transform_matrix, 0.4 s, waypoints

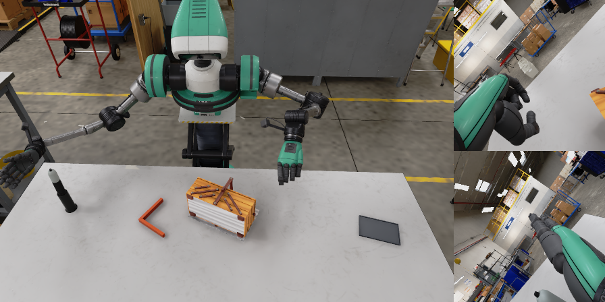R 555 -561 282, 49 85 21, 84 -52 14, 29, tips 56 104 75, 27 143 97, 5 153 102, -17 145 97, -40 122 85. L 610 310 292, 36 0 -93, -90 26 -35, 8, tips 17 -31 106, 18 -64 108, 6 -44 74, -10 -41 66, -21 -39 59. Base. Camera 1267 163 1053, -72 -4 -69, -4 100 -1
right matrix: -0.231 0.841 0.489 0.555 -0.103 -0.521 0.847 -0.561 0.968 0.145 0.207 0.282; gripper: 0.029; thumb: 0.056 0.104 0.075; index: 0.027 0.143 0.097; middle: 0.005 0.153 0.102; ring: -0.017 0.145 0.097; little: -0.040 0.122 0.085
left matrix: -0.245 -0.900 0.360 0.610 -0.965 0.261 -0.004 0.310 -0.090 -0.349 -0.933 0.292; gripper: 0.008; thumb: 0.017 -0.031 0.106; index: 0.018 -0.064 0.108; middle: 0.006 -0.044 0.074; ring: -0.010 -0.041 0.066; little: -0.021 -0.039 0.059
base: 0.000 0.000 0.000

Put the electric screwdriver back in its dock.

done
